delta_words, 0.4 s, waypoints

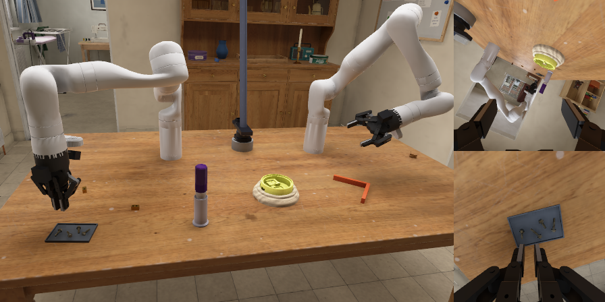R -419 472 733, 0 100 0, 98 0 -20, 13. L 481 378 1091, -91 39 -12, 30 44 -85, 85. Camera 578, 2 39 92, 100 -4 0

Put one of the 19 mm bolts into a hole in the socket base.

R left 15 down 45 near 13 tipaway 0 close 7 L right 0 tipaway 0
